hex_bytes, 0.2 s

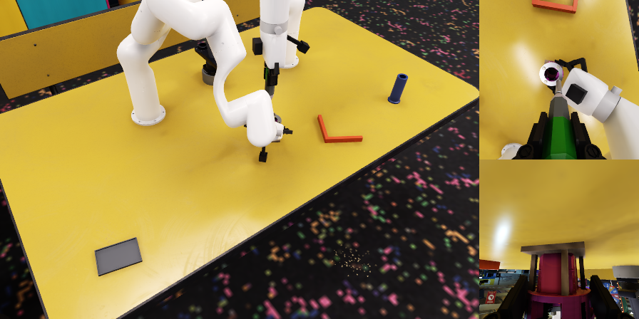R 109 862 968, 18 60 78, -97 0 22, 71. L 97 644 959, 1 100 -1, 20 -1 -98, 28. Camera 1674, 0 73 69, 100 -1 0

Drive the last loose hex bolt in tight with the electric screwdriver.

8008007FF8008008004E47F97147F1800800800FFF
